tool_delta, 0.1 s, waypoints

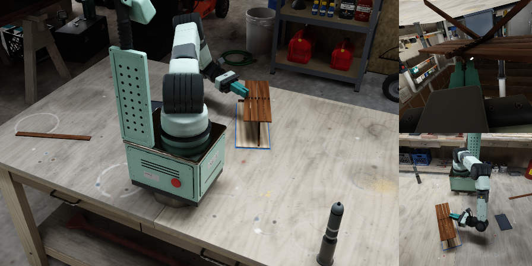R 170 854 1466, 69 14 -71, 72 -1 69, 6. Camera 1003, -1 58 81, 100 1 0

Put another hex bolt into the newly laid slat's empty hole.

R505500500500500500494
